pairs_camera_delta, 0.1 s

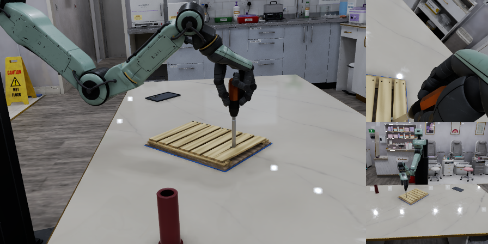R 145 -65 1043, 6 95 30, 96 -14 25, 20, tips 19 36 148, 30 73 149, 8 76 150, -14 52 67. Base. Camera 445, -5 -95 -32

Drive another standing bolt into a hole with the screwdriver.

position x=-6 y=+1 z=-4 rotation rx=+0.0 ry=+0.0 rz=+0.1 grip=-15 thumb thumb_x=+3 thumb_y=+38 thumb_z=-16 index index_x=-3 index_y=-20 index_z=-8 middle middle_x=-1 middle_y=-20 middle_z=-10 | base forward=+0 left=+0 turn_left=+0.0
